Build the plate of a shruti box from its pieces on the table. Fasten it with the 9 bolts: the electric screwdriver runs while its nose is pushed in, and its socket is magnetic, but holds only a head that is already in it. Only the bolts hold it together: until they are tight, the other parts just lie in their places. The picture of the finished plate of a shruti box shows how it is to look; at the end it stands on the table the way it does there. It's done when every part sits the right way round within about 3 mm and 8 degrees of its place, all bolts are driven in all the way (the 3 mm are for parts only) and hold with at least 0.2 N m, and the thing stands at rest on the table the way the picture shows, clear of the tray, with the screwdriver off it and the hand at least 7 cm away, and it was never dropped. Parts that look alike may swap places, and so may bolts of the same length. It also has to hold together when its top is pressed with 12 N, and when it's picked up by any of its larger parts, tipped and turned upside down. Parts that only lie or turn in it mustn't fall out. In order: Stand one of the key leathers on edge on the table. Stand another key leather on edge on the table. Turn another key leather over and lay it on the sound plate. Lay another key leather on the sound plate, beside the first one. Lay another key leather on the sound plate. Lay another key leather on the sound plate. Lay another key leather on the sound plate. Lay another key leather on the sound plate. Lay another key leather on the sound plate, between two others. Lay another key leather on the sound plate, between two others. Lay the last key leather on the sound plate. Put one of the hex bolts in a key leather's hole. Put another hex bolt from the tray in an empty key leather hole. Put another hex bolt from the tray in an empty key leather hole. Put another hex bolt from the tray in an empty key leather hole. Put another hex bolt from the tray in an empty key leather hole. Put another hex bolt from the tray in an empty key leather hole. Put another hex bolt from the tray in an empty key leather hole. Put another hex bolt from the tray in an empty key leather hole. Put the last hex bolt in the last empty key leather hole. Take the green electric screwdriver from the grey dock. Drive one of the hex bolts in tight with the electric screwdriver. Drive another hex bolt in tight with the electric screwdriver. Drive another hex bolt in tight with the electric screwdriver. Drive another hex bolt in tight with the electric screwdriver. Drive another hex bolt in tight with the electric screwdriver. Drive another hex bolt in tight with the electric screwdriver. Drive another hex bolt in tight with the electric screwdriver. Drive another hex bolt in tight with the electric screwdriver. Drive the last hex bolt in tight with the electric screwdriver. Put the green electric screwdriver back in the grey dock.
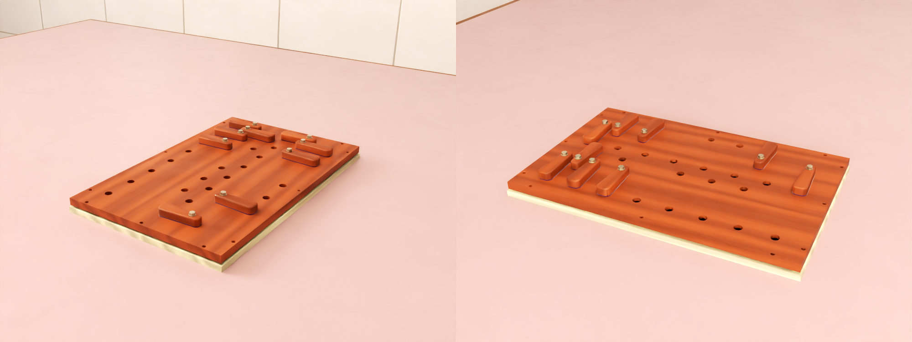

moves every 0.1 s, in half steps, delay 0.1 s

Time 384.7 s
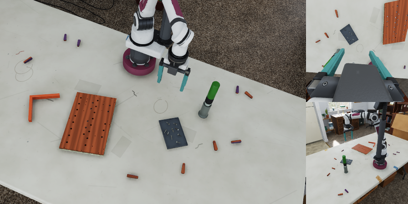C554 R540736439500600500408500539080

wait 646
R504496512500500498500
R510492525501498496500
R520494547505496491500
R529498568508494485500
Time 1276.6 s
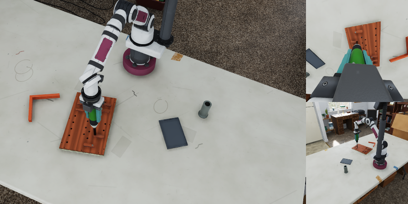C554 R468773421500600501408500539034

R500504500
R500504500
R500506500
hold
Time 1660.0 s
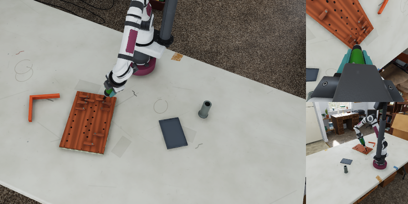C554 R481774458479592532450461578034

R505474491
R503478491
R503482493
R503488495
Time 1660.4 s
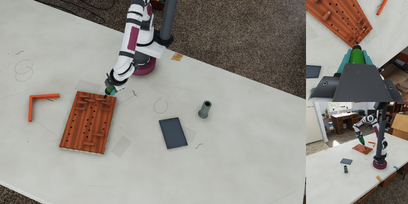C554 R482768456479592532450461577034

R502494500
hold
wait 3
R500498500500500502500
hold
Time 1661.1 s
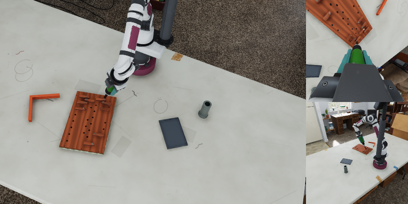C554 R482767455479592532450461578034

hold
hold
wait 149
R502494498
R507486493502496498500
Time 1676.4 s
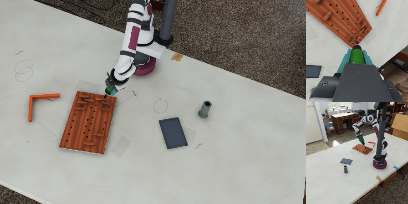C554 R482767455478592533450461577034

R517478483501488494500
R537476468500476488500
R556476456501466484500
R571478452501460482500
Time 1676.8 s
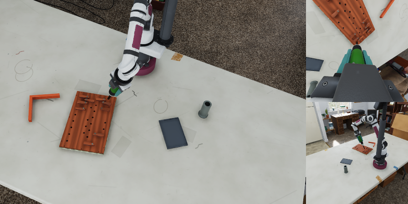C554 R488763450480593530439464570034

R581480452499456482500
R588482455499454482500
R591482461499454480500
R594484470499454480500
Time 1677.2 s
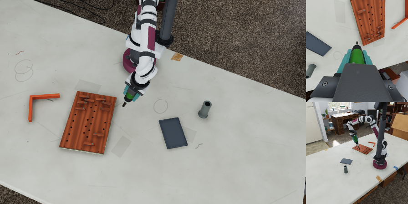C554 R502760442482595526419471550034

R598486478497456482500
R600488482497456484500
R603488487497456484500
R605488495495456485500
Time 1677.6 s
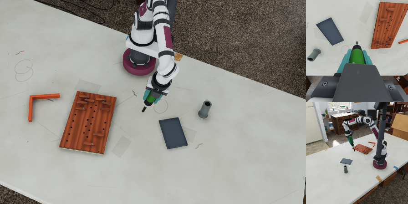C554 R525757436487597519403483517034

R604488503495456485500
R603488510496458487500
R604488517496458488500
R605488523496458488500
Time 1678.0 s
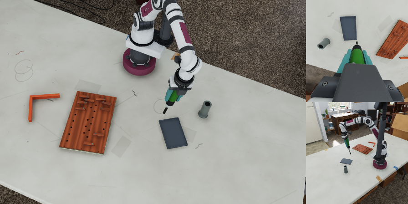C554 R547755436490599512401492487034

R602488528496458488500
R601490534496460488500
R600492542494460491500
R597494549494460491500
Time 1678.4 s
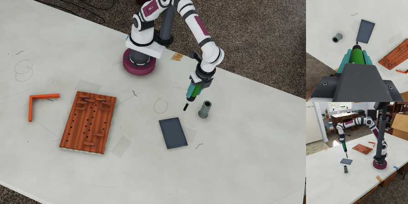C554 R568753443494600507409498458034

R594496554494460491500
R586498553495464493500
R575502549495468495500
R553506538497478494500
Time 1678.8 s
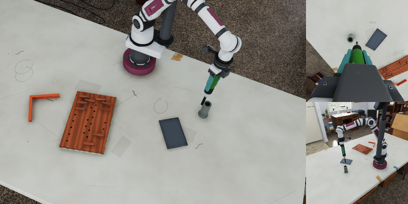C554 R587753453498600501424499435034

R530508525499486496500
R514504512
hold
hold
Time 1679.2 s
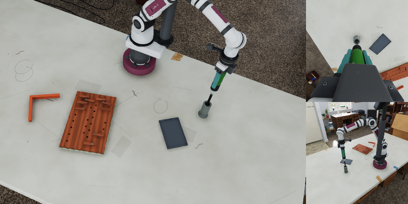C554 R593754457500600500430499429034

hold
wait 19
R500502502
R500508502
R500516502
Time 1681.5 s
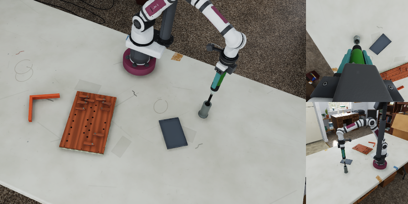C554 R593755458500600500430500429034

R498522502
R500530500
R500536500
R500544500
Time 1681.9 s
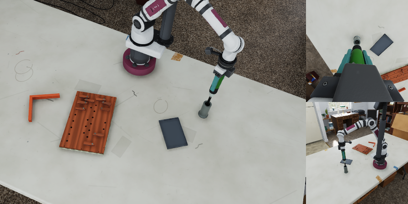C554 R593761458500600500430500429034

R500548502
R500546500
R500542500
R500536500
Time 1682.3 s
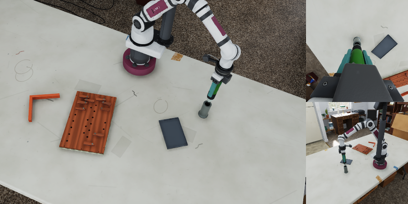C554 R593770458500600500430499429034

R500530500
R498522500
R498514502
R500508502
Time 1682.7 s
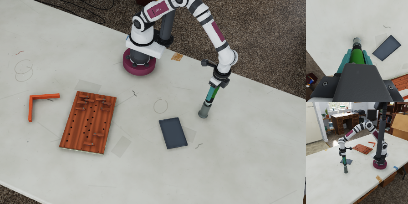C554 R593777458500600500430500429034

R500506500
R500504500
hold
hold
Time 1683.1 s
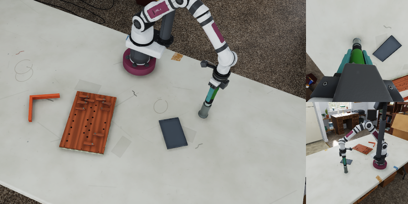C554 R593779458500600499430499429034

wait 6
R500502502502500500528
hold
hold
hold
R500500500500500500500
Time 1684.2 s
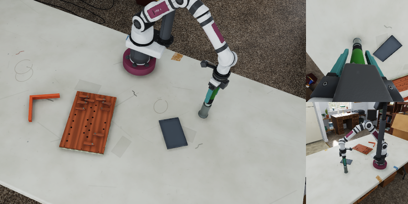C554 R593779458500600500430499429054

hold
R498500500
R491500508
R481498519
R465494534
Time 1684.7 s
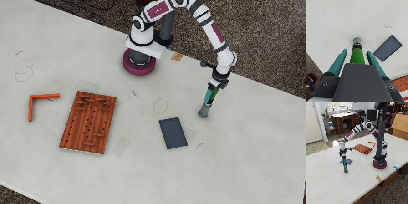C554 R593779459500600500430499429062

R451492547
R440492556
R435492563
R435492563
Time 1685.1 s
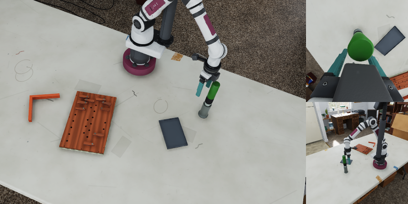C554 R583778468500600499430500429062

R443492558
R453494546
R465496532
R483498517
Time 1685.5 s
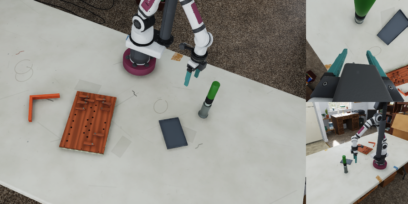C554 R571776479501600499430500429062

hold
R498500500
hold
R500500500
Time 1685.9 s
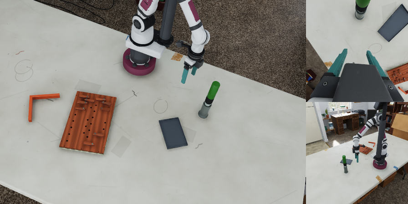C554 R569776481500600499430500429062

hold
hold
hold
hold
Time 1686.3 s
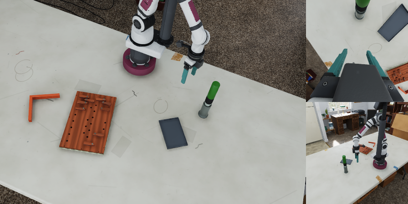C554 R569776481500600500430499429062

hold
hold
hold
hold
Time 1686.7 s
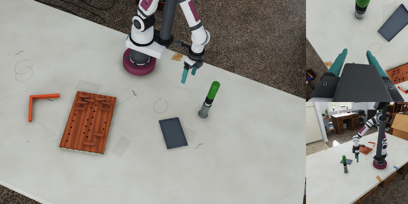C554 R569776481500600500430500429062

hold
hold
hold
hold
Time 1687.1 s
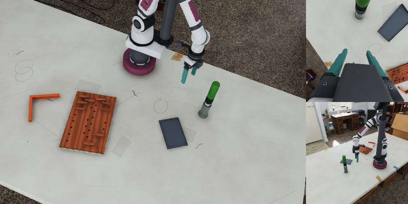C554 R569776481500600500430500429062

done
